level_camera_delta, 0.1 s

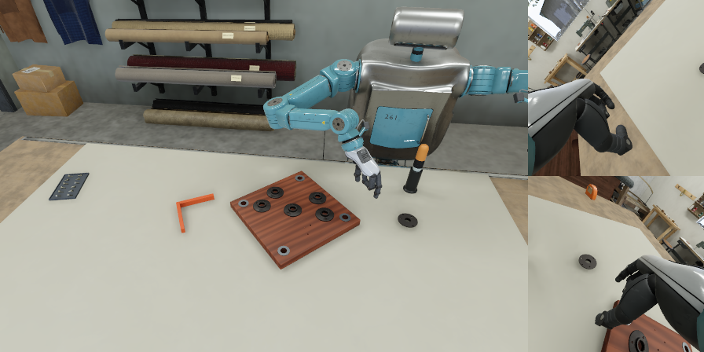R 304 684 779, 11 99 6, 43 0 -90, 49, tips 15 4 125, 15 91 126, 6 44 74. L 732 563 715, 0 100 -1, 27 1 96, 23, tips 17 -20 107, 17 -73 108, 6 -43 74. Base. Camera 1550, -2 63 78, 100 3 0

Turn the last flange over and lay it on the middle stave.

R545512479501481495498t500502500i500498500m500500499 L500500500500500500501t500500500i500500500m500500500 B500500500
